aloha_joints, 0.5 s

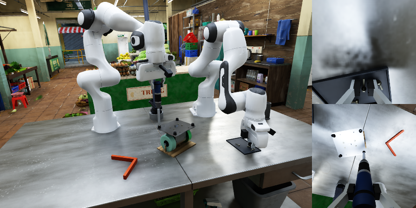R joints 10 -20 26 137 10 61 11, 415 -90 337, 1 1 -100, 31 -95 0, 31. L joints 9 30 -6 134 10 17 71, 564 346 17, 0 1 -100, 97 -23 0, 12. Camera 1300 -319 541, -92 23 -31, 25 97 -5
[0.166, 0.518, -0.110, 2.332, 0.172, 0.302, 1.244, 0.15, 0.172, -0.348, 0.448, 2.395, 0.172, 1.061, 0.193, 0.39]

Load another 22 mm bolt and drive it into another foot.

[0.165, 0.519, -0.109, 2.335, 0.173, 0.299, 1.243, 0.00, 0.173, -0.346, 0.452, 2.412, 0.173, 1.038, 0.195, 0.00]
